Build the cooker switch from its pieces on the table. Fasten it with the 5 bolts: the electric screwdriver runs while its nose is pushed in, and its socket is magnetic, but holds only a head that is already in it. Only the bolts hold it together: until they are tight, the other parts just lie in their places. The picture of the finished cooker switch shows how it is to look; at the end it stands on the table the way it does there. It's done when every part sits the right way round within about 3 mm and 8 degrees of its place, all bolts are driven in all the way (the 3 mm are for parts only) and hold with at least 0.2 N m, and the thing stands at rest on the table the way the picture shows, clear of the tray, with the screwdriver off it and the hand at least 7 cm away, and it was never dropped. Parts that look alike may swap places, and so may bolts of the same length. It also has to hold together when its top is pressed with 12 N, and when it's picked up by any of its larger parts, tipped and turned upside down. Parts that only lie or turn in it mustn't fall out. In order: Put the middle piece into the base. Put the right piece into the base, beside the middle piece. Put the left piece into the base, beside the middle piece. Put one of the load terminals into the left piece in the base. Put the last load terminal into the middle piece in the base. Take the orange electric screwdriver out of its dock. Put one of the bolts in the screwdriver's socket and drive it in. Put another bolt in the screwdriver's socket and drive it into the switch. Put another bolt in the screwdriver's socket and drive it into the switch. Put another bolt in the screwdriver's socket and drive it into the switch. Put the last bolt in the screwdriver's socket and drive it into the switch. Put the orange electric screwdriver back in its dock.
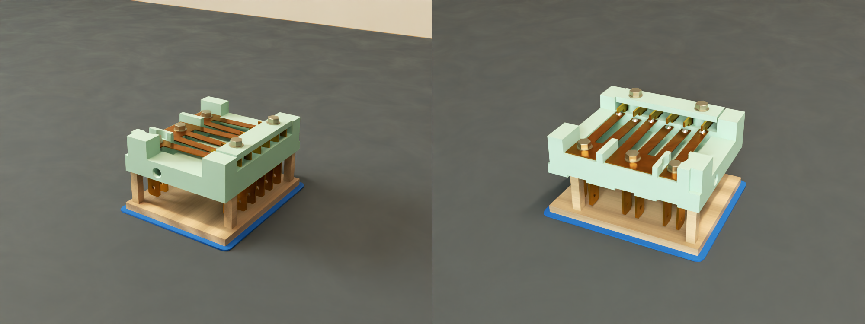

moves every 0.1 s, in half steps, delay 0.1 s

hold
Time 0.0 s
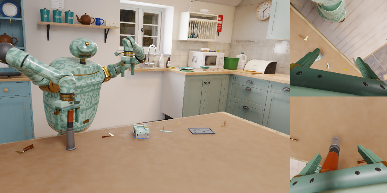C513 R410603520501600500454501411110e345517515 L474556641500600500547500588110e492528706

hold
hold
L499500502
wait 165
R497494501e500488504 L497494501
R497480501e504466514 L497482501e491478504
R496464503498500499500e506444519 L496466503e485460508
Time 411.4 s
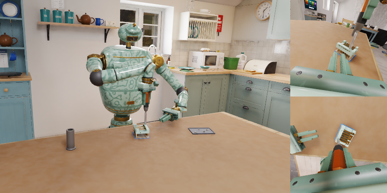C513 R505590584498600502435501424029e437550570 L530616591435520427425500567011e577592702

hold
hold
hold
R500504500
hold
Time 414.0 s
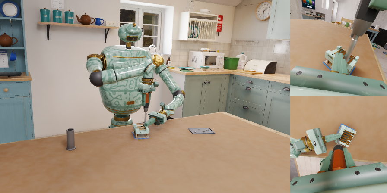C513 R505591584499600502435501424029e437550570 L507619578435520427425500567000e569596684

L502506501
R500506500 L502506501
hold
hold
hold
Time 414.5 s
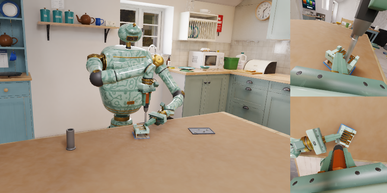C513 R505591584499600502435501424029e437550570 L507619578435520427425500567000e569596684

hold
hold
hold
hold
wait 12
R500498500
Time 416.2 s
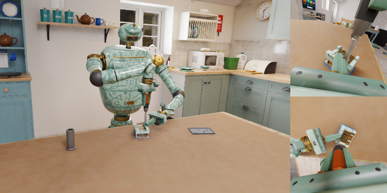C513 R505591584499600502435500424029e437550570 L507619578435520427425500566000e569596684

R499476502
R499466502
R500474500
R500490500
R500496500 L501502503
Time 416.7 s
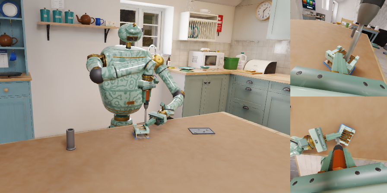C513 R505586585498600502435501424029e437546569 L507619578435520427425500567000e569596684

L508498506
L523490512504500495500
L543486516508502486500
L569494521513504475500
L589506525518504468500
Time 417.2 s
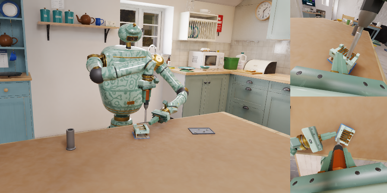C513 R505586584498600502435501424029e437546569 L516618581437531429426504567000e580586685

L599510527520506463500
L601512528523508462500
L602516531524510460500
L606520532523510462500
L610518532525510463500
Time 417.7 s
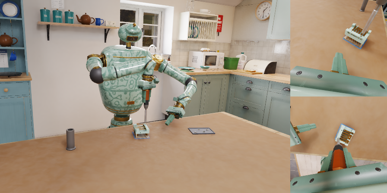C513 R505586584498600502435501424029e437546569 L544622589449564442434514574000e592568688

L611514530525512463509
L610512528527514463500
L609512529527514463500
L610510532526514465500
L612508533528514466500
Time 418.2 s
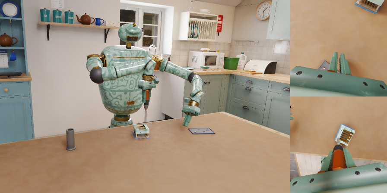C513 R505586584498600502435501424029e437546569 L574625597469588465449516584008e595559686

L610510532529516467500
L607510530529516467500
L608510533531516468500
L600508530530516471500
L577504522523512477500
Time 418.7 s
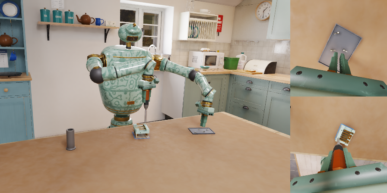C513 R505586584498600502435501424029e437546569 L606628606495600495465503594008e594554677

L548500514515508485500
L523498508
L506500502503502497500
hold
hold
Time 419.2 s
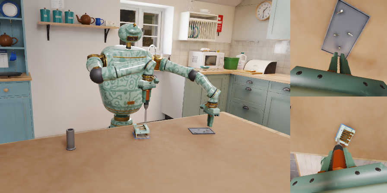C513 R505586584498600502435501424029e437546569 L610628607500600500468499595008e592554674

hold
hold
hold
hold
hold
L499498502
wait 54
L498504499
L496512498498498499500
L494520498498496499500
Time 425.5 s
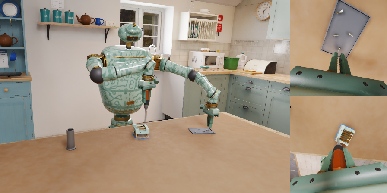C513 R505586584498600502435501424029e437546569 L610630607500600500467500594008e592555674

L496524500500496500500
L498522499e497504492
L498516499
L497510501
hold
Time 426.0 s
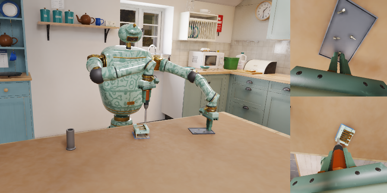C513 R505586584498600502435501424029e437546569 L609634606500600500466500594008e591556672

L499502502
L499502502500500500497
hold
hold
L499502502500500500505
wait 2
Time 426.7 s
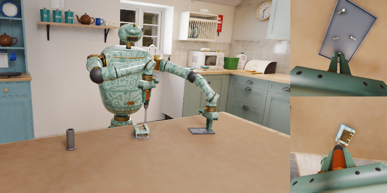C513 R505586584498600502435501424029e437546569 L609634607500600500466500594004e591556672

L500502500500500500505
hold
hold
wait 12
R506492502 L500496500
R514480504 L497482501
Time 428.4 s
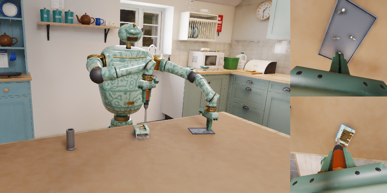C513 R506585585498600502435501424029e438545569 L609634606500600500466500594003e591556672

R534466508 L493460501497498501500
R558458512498500499500e559472519 L485442500494496504500
R576460515 L464440493488494512500
R581468513 L437454488477490523500
R568482509 L413472484469484532500
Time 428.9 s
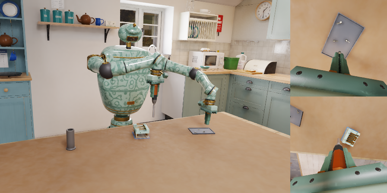C513 R522576587498600502435500424029e454538575 L601622605492599490461506592003e595551680

R543496507 L397488482466482540500
R522502505 L386496482464482543500
L384496481463482545500
R500498500 L386492482463482545500
L388488482464484548500
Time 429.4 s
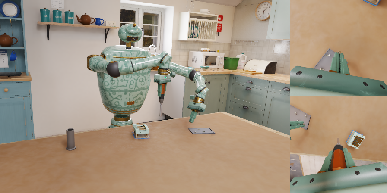C513 R528576588499600502435500424029e459538578 L572620600462581456442515580003e597558694

L389486481466486549500
L385486479468488549500
L384488481467488551500
L390490483470490550500
L401494482474492545500
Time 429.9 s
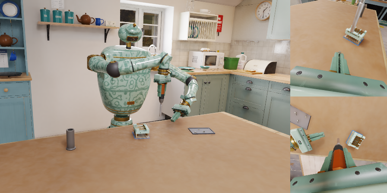C513 R528576588499600502435500424029e459538578 L542617594439542433428507569003e591574699

L415496479478494536500
L438498478485494524500
L460502481493496512500
L478502486
hold
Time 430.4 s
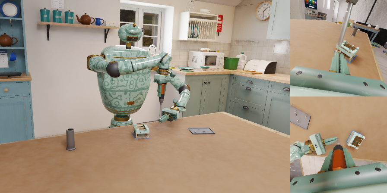C513 R528576588499600502435500424029e459538578 L527616589436521427425500566003e580589698

hold
hold
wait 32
R498500504
R499506508
R500510511
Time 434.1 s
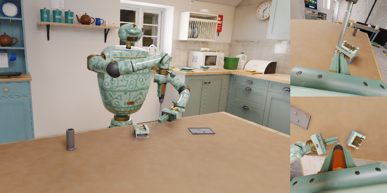C513 R528577589499600502435500424029e459538578 L527617589436521427425500566003e580589697

R500512511
R499512508e499518502
R498512506
R497510503
R497508501
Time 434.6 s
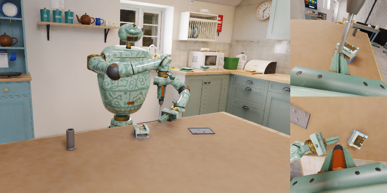C513 R528581590499600502435500424029e459542578 L527617589436522427425500566003e580589698

R499506502
R499508502
R499510502
R500508500 L498492499
R500508500 L496492498493502506500
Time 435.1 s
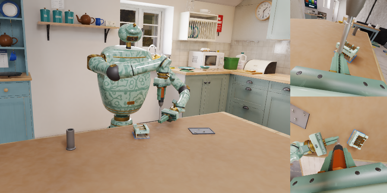C513 R528582590498600501435500424029e459543578 L527617589436522427425500566003e580588697

R499508502 L496492498486502512500
L494492498482500516505
R499508502 L494492498481498518500
L496494498485498515500
L499492497486500512500e462530503
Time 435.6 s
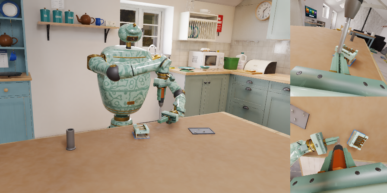C513 R528583590499600501435500424029e459543578 L526617588434505425425500566003e570598700

R500502504 L498492499491500507500
R498496504
R499496502
R499500502
hold
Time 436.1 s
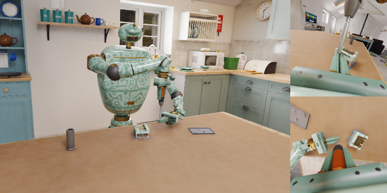C513 R528582590499600501435500424029e459542578 L526616588434501425425500566003e567601700

hold
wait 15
R499500502
R499496502
R499492502
R500488500
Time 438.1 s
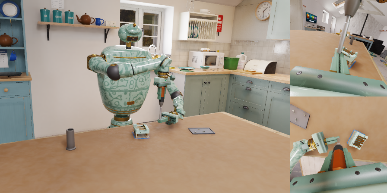C513 R528581590499600501435500424029e459541578 L526616588434500425425500566003e567601700

R503484499
R503486497
R503490497
hold
R500496500
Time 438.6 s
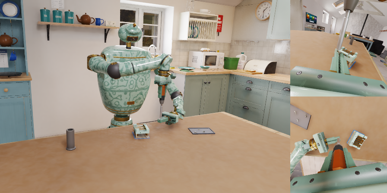C513 R529579589499600502435500424029e460540579 L526616588434500425425500566003e567601700

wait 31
R497500503
R489504504
R486506503
R491508501
R496510500
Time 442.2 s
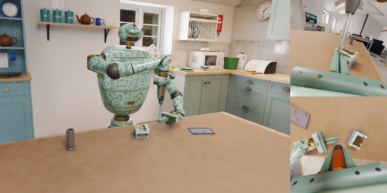C513 R527580590499600502435500424029e458541578 L526616588434500425425500566003e567601700

R499508502
R499506502
R499508502
R500510500
R500508500
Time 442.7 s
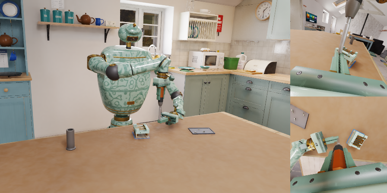C513 R527582590499600502435500424029e458542578 L526617588434501425425500566003e567601700

hold
R499504502
R498504504
hold
R497504503
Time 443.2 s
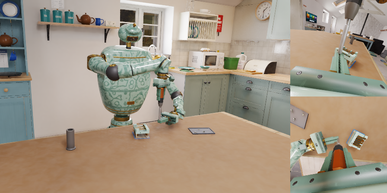C513 R527583590498600501435500424029e458542578 L526617588434501425425500566003e567601700

R496504500
R496504498
hold
R498500499
R497494501
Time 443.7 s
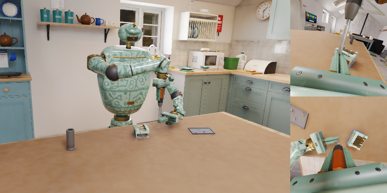C513 R527583589499600502435501424029e458542577 L526617588434501425425500566003e567601700

R497494501
R497496501
hold
hold
hold
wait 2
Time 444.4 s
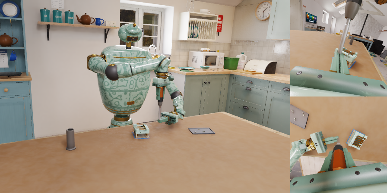C513 R526582589499600502435501424029e457542577 L526616588434500425425500566003e567601700

hold
hold
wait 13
L500500500500500500514
L500500500500500500508
L499498502
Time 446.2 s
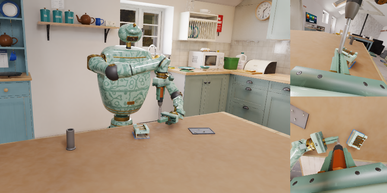C513 R526582589499600502435500424029e457542577 L526616588434500425425500566010e567601700

hold
hold
hold
hold
R499494502 L501500503503500499500
R498492499e500504500 L505502504504500495500
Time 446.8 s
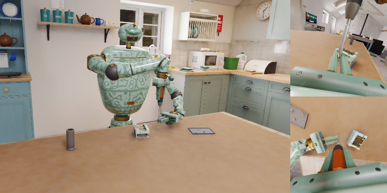C513 R526582589499600502435500424029e457542577 L527616588434502425425500566011e567601700

R488488488 L511500509511500489500
R475488476 L515500515520500485500
R452492460 L515498515520502483500
R434500450 L512500512514502487500
R431510447e435516474 L507500505508500492500
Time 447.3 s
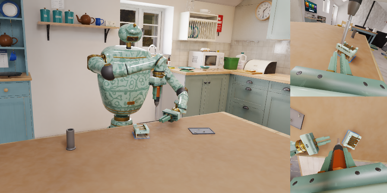C513 R515581580499600502435501424029e448542572 L530617591435520427425500567011e579591701

R441516451
R462516466
R477514482
R490508493
hold
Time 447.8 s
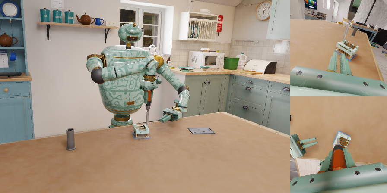C513 R508585573499600502435500424029e438546569 L530617591435521427425500566011e580590701

hold
hold
hold
hold
hold
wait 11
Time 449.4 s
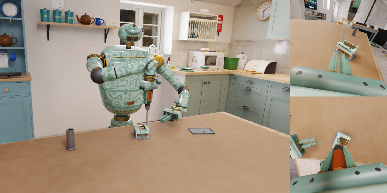C513 R508585573499600502435500424029e438546569 L530617591435521427425500567011e580590701

hold
hold
hold
hold
hold
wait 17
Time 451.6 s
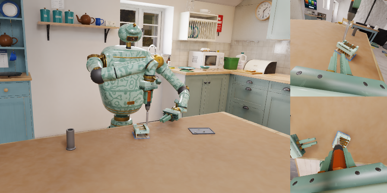C513 R508585573499600502435500424029e438546569 L530617591435521427425500567011e580590701

hold
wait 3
R500498500
R502502501
R501504503502500501500
R498504504
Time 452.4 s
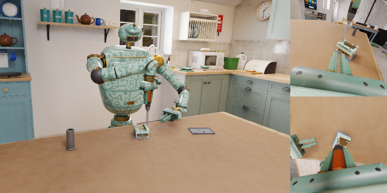C513 R508585573498600502435501424029e439547569 L530617591435521427425500567011e580590701

hold
R499500502
hold
R501498503
hold
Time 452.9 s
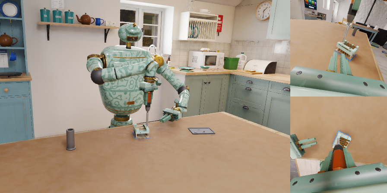C513 R508586573498600503435501424029e439547570 L530617591435521427425500567011e580590701

R498498504
R496498500
hold
R499498497
R501498498
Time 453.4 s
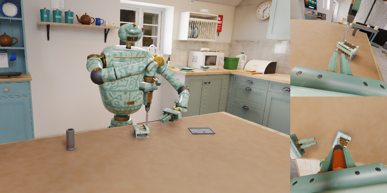C513 R507586573498600503435501424029e438547569 L530617591435521427425500567011e580590701

R503498499
R503498503
hold
R498498506
R497498503
